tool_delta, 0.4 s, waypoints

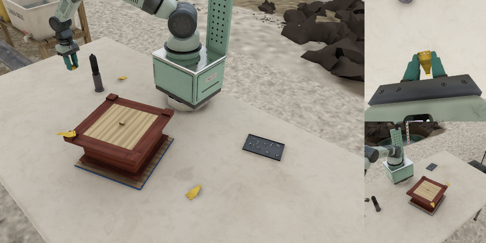R -547 721 1290, 0 100 0, -56 0 -83, 28. Camera 1583, 0 64 77, 100 0 0

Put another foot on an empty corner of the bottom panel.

R637569441501501530472
